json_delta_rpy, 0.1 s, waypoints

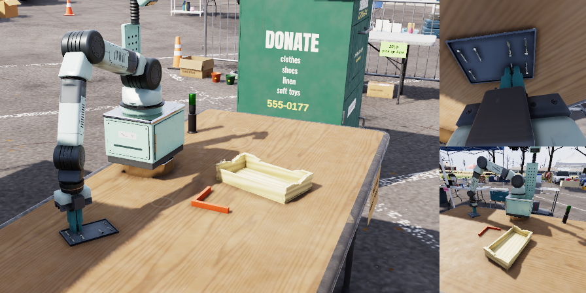R 64 -528 15, 0 1 -100, -47 -88 -1, 6. Camera 987 -1631 770, -37 87 -34, 92 39 2

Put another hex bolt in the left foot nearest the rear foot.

{"arm": {"position": {"x": 0.9, "y": 0.8, "z": 8.0}, "rotation": {"roll": 0.0, "pitch": 0.0, "yaw": -0.5}, "grip": 0.00}}
